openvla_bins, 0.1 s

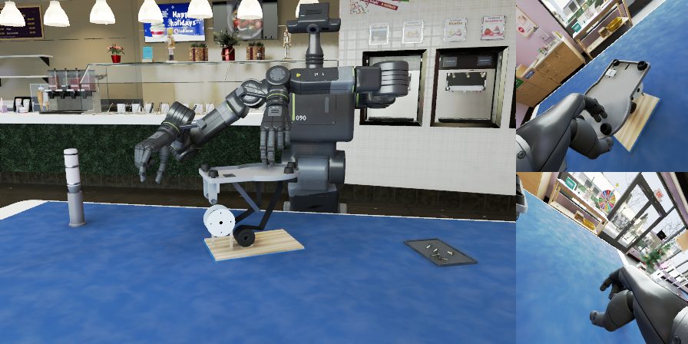R -301 15 1155, -12 99 -2, -51 -8 -86, 26, tips 15 18 125, 15 76 126, 7 44 74, -10 40 66, -21 39 59. L 30 -36 1070, 0 98 19, 12 -19 97, 36, tips 15 -21 124, 24 -72 125, 6 -73 125, -10 -41 65, -21 -39 58. Base. Camera 381, -1 -98 -20

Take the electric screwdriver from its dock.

128 128 128 128 128 128 69 128 128 128 128 128 128 128 128 128 128 128 128 128 128 128 128 128 128 128 128 128 97 128 128 128 128 128 128 128 128 128 128 128 128 128 128 128 128 128 128
